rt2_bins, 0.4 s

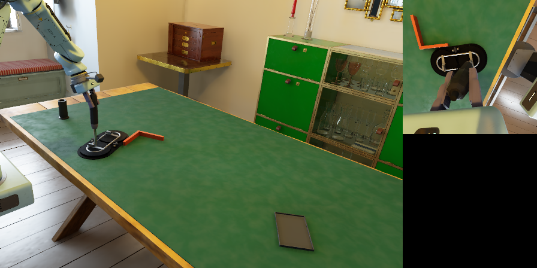R 484 61 207, 20 -34 -92, -87 -50 0, 28. Base. Camera -91 -993 640, 69 59 -42, 68 -73 8

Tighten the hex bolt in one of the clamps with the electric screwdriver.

0 126 126 128 128 128 128 255 128 128 128
